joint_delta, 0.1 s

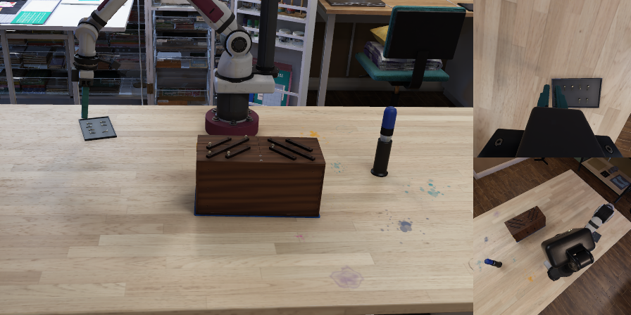R joints 81 37 98 -6 44 -16, 80 -443 90, 7 -10 -99, -99 -16 -6, 10. Camera 1669 -161 808, -87 9 -48, 8 100 4

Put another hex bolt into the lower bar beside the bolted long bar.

R556521511503453396500
